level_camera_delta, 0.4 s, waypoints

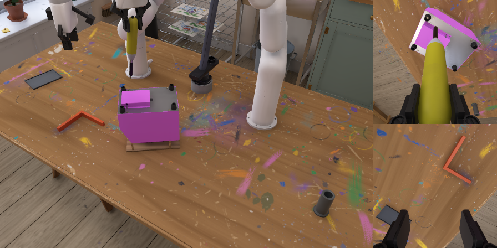R -425 601 1143, 1 100 -1, -7 -1 -100, 60. L -167 470 1011, 2 98 -19, 82 9 56, 33. Camera 928, 0 66 75, 100 -1 0

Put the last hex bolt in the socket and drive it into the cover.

R500496501501499500500 L516521509487513485467
